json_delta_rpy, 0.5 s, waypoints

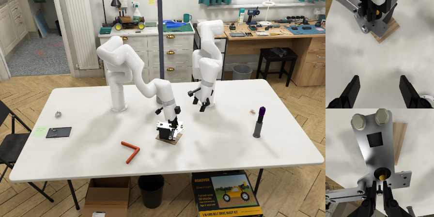R 455 45 895, 9 22 -97, -88 47 2, 13. L 366 205 956, 10 -28 -96, -94 -34 0, 80. Camera 1769 -90 1938, -82 4 -58, 6 100 -2

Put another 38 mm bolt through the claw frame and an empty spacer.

{"right": {"position": {"x": 0.0, "y": -0.6, "z": -3.4}, "rotation": {"roll": -0.1, "pitch": 0.0, "yaw": 0.0}, "grip": 0.00}, "left": {"position": {"x": -0.1, "y": 0.1, "z": 0.0}}}
